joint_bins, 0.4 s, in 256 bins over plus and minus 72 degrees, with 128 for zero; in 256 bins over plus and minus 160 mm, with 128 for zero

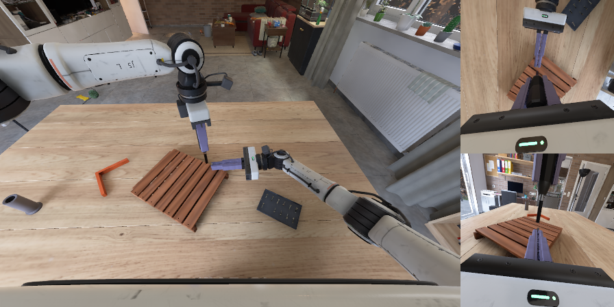R joints 40 18 -57 54 -44 62 -106, 500 62 84, -3 99 -12, 100 3 0, 2. L joints 99 23 -97 86 -81 87 -10, 497 88 214, -1 -1 -100, -95 -31 1, 29. Torso joints 376. Base. Head 0 50. Camera 147 0 581, 64 0 -77, 0 -100 0

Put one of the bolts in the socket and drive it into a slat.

128 126 128 126 127 127 128 0 128 128 128 128 128 128 128 0 128 128 128 128 128 128
